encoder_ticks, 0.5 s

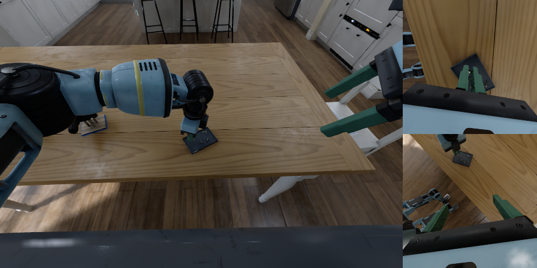R joints 119 71 -57 129 -71 89 2, 404 -251 1048, 22 37 -91, 87 -50 0, 102. L joints 119 10 -103 82 -91 84 148, 520 29 799, -2 12 -99, 97 -25 -5, 8. Torso joints 359. Base. Head -1 54. Camera 204 -1 1251, 59 -1 -81, -2 -100 0
3399,2857,1396,3515,1246,3062,2069,102,3401,2161,879,2981,1018,3001,3728,8,359,0,0,2048,2036,2663

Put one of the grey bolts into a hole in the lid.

3399,2858,1396,3515,1246,3062,2069,102,3411,2326,923,3022,929,2829,3396,0,359,0,0,2048,2036,2663
